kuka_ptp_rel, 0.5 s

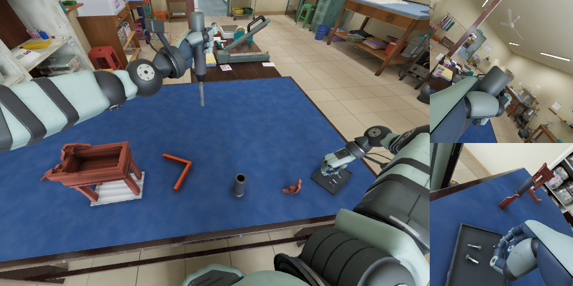R joints 134 66 -42 59 -62 -71 -87, 283 -570 785, -9 3 -99, 32 95 0, 0, tips 15 33 90, 16 43 91, 6 37 56, -8 35 50. L joints 132 3 50 79 -29 11 48, 528 -218 1233, -24 -96 12, -97 23 -7, 0, tips 30 -55 86, 17 -30 60, 5 -30 59, -8 -26 55. Torso joints 629. Base. Head -23 48. Camera 127 -34 1361, 62 -25 -75, -38 -92 0

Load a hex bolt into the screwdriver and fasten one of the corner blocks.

R: PTP_REL {A1 6.17, A2 -12.33, A3 -4.25, A4 16.23, A5 -3.75, A6 10.09, A7 16.34}
R: GRIP(0.2)
R: SET_thumb({thumb_x 0.0, thumb_y -1.5, thumb_z 0.0})
R: SET_middle({middle_x 0.1, middle_y 0.8, middle_z 0.6})
L: PTP_REL {A1 0.03, A2 -0.10, A3 0.05, A4 -0.05, A5 0.09, A6 0.02, A7 0.04}
L: SET_middle({middle_x -0.5, middle_y 1.0, middle_z 0.0})
